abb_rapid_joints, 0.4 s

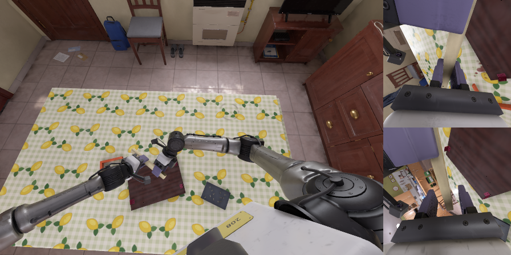R joints 23 16 -58 100 75 -68 28, 323 85 197, -34 74 -58, 25 -52 -82, 45. L joints 76 47 -123 117 32 -26 -53, 401 136 197, 25 -52 -82, -34 74 -58, 18. Torso joints 512. Base. Camera 209 -27 875, 32 -17 -93, -48 -88 0
T_ROB_R: MoveAbsJ [23.4,16.5,-57.8,99.6,75.4,-68.0,27.7], vmax, fine, tool0;
T_ROB_R: g_MoveTo 45.5;
T_ROB_L: MoveAbsJ [75.6,46.7,-123.4,117.5,31.9,-26.5,-52.5], vmax, fine, tool0;
T_ROB_L: g_MoveTo 18.3;
Set_torso [511.5];
Set_base [0.0,0.0,0.0];

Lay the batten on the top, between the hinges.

T_ROB_R: MoveAbsJ [25.4,21.9,-55.6,103.7,77.8,-71.5,28.8], vmax, fine, tool0;
T_ROB_L: MoveAbsJ [73.5,48.3,-122.9,118.0,30.3,-29.0,-51.1], vmax, fine, tool0;
T_ROB_L: g_MoveTo 0.3;
